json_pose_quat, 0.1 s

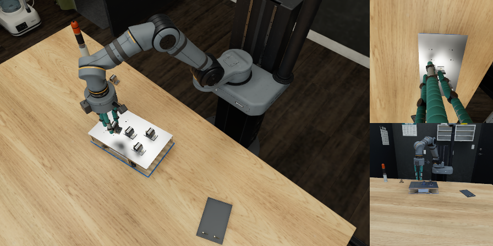R 591 -190 151, 2 -1 -100, -60 -80 -1, 34. Base. Camera 866 438 1080, -42 -38 -83, -67 74 0
{"arm": {"position": [0.591, -0.190, 0.151], "rotation": [0.001, -0.949, 0.314, -0.013], "gripper": 0.034}, "base": [0.000, 0.000, 0.000]}

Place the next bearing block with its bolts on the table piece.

{"arm": {"position": [0.597, -0.228, 0.129], "rotation": [0.000, -0.913, 0.408, -0.003], "gripper": 0.024}}
